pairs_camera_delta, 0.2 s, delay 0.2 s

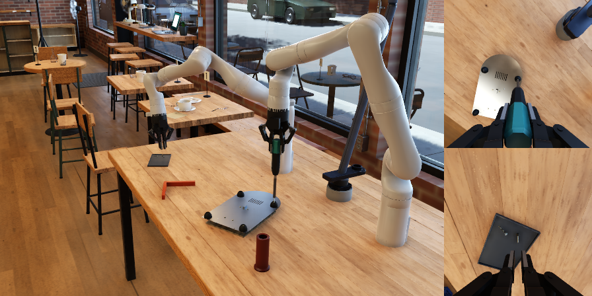R -287 -19 2187, 12 99 11, 90 -15 41, 10. L 193 -4 1601, 0 94 35, 94 12 -32, 27. Camera 1576, 0 -94 -35

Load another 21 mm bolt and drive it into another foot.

L: position x=+0 y=+1 z=+0 rotation rx=+0.0 ry=+0.0 rz=+0.0 grip=-10
